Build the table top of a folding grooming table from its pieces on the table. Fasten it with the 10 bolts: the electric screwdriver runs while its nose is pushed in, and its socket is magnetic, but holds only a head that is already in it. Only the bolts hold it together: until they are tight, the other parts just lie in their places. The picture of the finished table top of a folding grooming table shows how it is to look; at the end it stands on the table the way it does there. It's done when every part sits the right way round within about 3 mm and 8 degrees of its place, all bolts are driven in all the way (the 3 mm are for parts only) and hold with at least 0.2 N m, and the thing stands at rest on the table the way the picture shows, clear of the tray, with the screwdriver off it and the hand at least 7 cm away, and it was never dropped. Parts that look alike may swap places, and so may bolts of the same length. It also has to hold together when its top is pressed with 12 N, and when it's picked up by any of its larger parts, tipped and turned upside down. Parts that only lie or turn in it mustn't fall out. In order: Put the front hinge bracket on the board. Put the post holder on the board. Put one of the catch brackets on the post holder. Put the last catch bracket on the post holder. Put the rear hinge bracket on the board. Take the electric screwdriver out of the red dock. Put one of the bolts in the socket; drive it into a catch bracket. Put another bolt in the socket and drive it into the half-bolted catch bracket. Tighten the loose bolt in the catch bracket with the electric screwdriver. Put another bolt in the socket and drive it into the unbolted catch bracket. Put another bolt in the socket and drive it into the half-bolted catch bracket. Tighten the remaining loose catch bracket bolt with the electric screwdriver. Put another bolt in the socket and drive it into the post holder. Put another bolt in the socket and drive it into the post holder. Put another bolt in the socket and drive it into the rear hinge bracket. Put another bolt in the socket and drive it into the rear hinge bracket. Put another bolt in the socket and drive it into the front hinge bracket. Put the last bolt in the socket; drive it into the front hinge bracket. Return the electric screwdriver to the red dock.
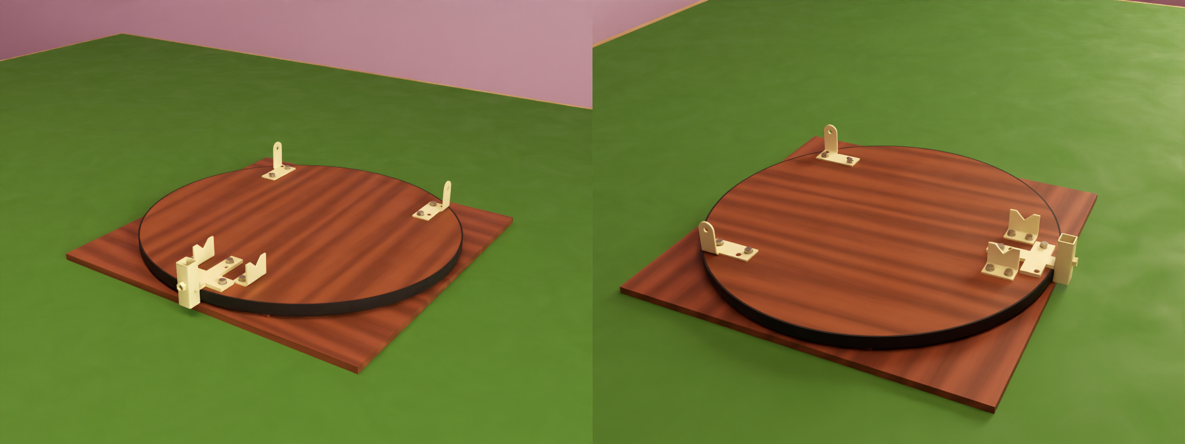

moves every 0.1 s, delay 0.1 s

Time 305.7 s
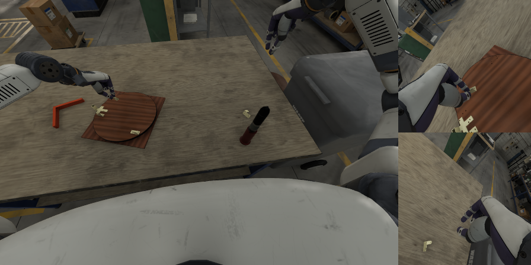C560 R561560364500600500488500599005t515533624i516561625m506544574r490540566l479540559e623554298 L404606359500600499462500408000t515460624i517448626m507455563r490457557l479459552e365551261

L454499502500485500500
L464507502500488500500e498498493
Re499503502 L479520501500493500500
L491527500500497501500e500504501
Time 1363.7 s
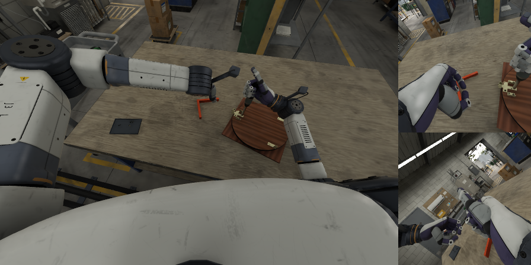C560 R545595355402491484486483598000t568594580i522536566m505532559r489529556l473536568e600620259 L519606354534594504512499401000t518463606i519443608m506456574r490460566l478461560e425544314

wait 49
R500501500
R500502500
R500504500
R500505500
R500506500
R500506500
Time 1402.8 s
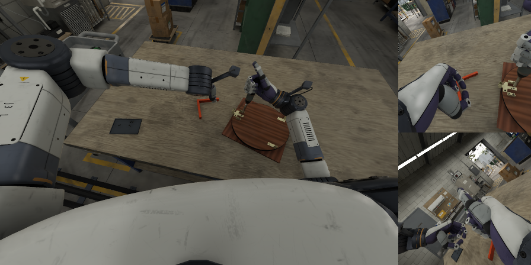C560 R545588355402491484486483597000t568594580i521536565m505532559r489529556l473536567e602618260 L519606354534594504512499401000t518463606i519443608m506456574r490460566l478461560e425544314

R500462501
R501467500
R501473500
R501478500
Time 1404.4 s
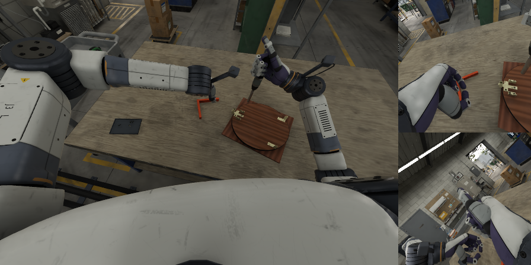C560 R545569355402491484486483598000t568594580i521536565m505532559r489529556l473536567e610611265 L518607354532595503512499401000t518463606i519443608m506456574r490460566l478461560e424545314

L482506501497504507500e489507497
Re500494498 L479505500496505508500e487509497
L475510498494506509500e485514495
R500498500e500497499 L472508499494507510500e484508494
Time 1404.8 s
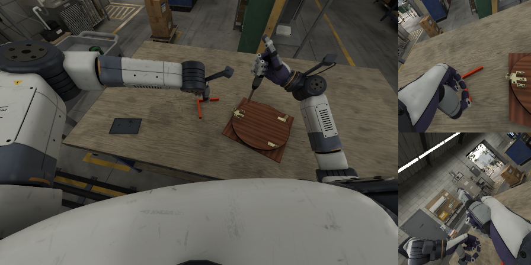C560 R545568355402491484486483598000t568594580i521536565m505532559r489529556l473536567e610611265 L510608354524597497506495400000t518463606i519443608m506456574r490460566l478461560e420546313

L468512497493509510500e482510493
L466512496492510511500e480511492
L464509495490512510500e479509491
Re501500500 L461511491489514510500e478512489
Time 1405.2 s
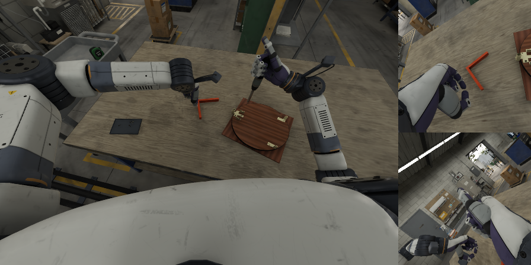C560 R545569355402491484486483598000t568594580i521536565m505532559r489529556l473536567e610611265 L497613352509599486496486401000t518463606i519443608m506456574r490460566l478461560e412551310

L459509490488516509500e476511487
L458509487488517508500e477510486
L456511485487519507500e476513484
L456508484487521506500e476512483
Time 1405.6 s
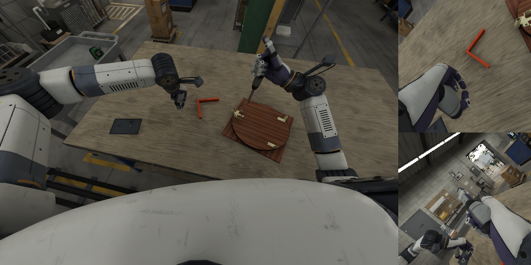C560 R545569355402491484486483598000t568594580i521536565m505532559r489529556l473536567e610611265 L480617348491595470478469408000t518463606i519443608m506456574r490460566l478461560e403555305

L456507483487522503500
L455506481486523501500e475511480
L455504480487524499500
L457504478487525497500e477511477
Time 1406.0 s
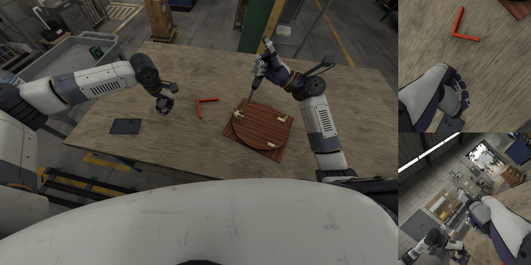C560 R545569355402491484486483598000t568594580i521536565m505532559r489529556l473536567e610611265 L462620341475587458454451426000t518463606i519443608m506456574r490460566l478461560e392559297

L458502478489526495500
L460502478490525492500
L461500479491525490500e480507475
L462499479492524489500
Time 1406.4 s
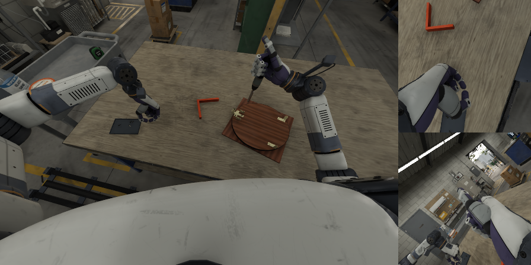C560 R545569355402491484486483598000t568594580i521536565m505532559r489529556l473536567e610611265 L444621332466583455429446455000t518463606i519443608m506456574r490460566l478461560e383563288

L465499480494523488500
L468498480496523486500
L470497481497522485500
L472496482499520485500
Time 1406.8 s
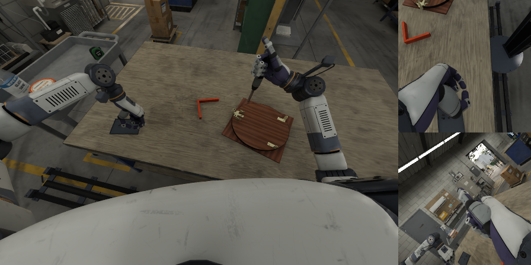C560 R545569355402491484486483598000t568594580i521536565m505532559r489529556l473536567e610611265 L430621323466585460410458487000t518463606i519443608m506456574r490460566l478461560e375565277

L474496483500518486500
L477496485501517486500
L479496486501515486500
L482496488502513487500
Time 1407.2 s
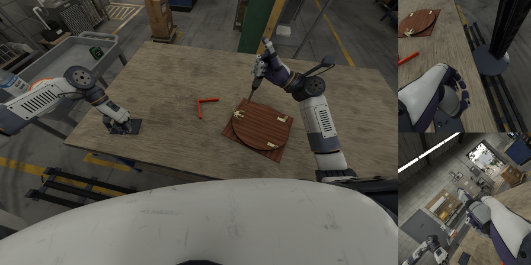C560 R545569355402491484486483598000t568594580i521536565m505532559r489529556l473536567e610611265 L419619317475591467403477512000t518463606i519443608m506456574r490460566l478461560e370565268

L485495489503512489500
L487496490503510490500
L489496491502509491500
L491497493502507492500
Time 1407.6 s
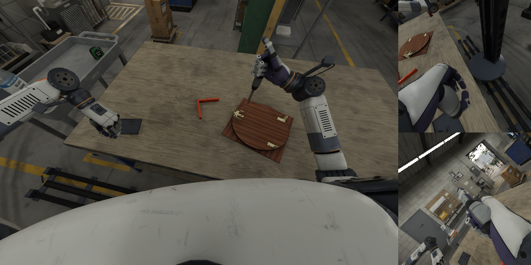C560 R545569355402491484486483598000t568594580i521536565m505532559r489529556l473536567e610611265 L413618312486596474404493528000t518463606i519443608m506456574r490460566l478461560e367564261

L494497495502505494500
L495498496502503496500
L497499498501502498500
hold
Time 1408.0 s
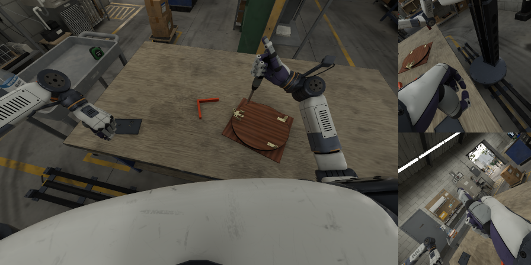C560 R545569355402491484486483598000t568594580i521536565m505532559r489529556l473536567e610611265 L411616310492597478406501535000t518463606i519443608m506456574r490460566l478461560e365564258

L500500500
hold
hold
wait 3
B501503497
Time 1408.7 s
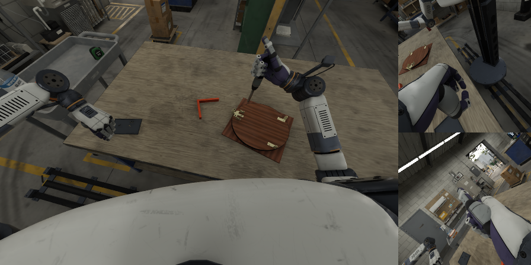C560 R545569355402491484486483598000t568594580i521536565m505532559r489529556l473536567e610611265 L410616310493597478407501536000t518463606i519443608m506456574r490460566l478461560e365564258

B504512487
B509526474
B513538462
B516549452
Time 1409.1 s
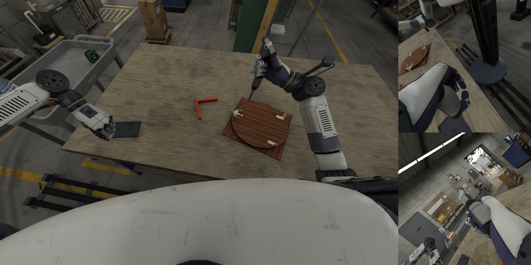C560 R545569355402490484486483597000t568594580i521536565m505532559r489529556l473536567e609611265 L409616310493597478407501536000t518463606i519443608m506456574r490460566l478461560e364564258

B516556445
B515559441
B512557443
B508554447
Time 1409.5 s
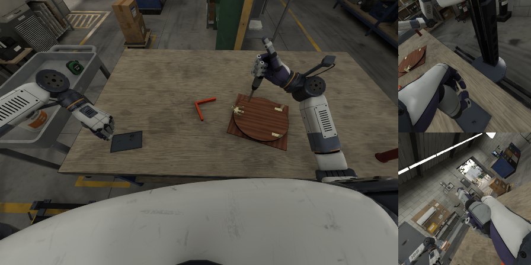C560 R545569355402491484486483598000t568594580i521536565m505532559r489529556l473536567e613611267 L410616310493597478407502536000t518463606i519443608m506456574r490460566l478461560e368564255

B505546455
B503534467
B501520480
hold
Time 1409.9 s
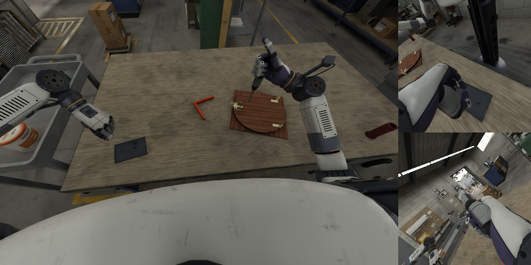C560 R545569355402491484486483598000t568594580i521536565m505532559r489529556l473536567e612611266 L410617310493597478407502536000t518463606i519443608m506456574r490460566l478461560e367564257

hold
hold
hold
hold
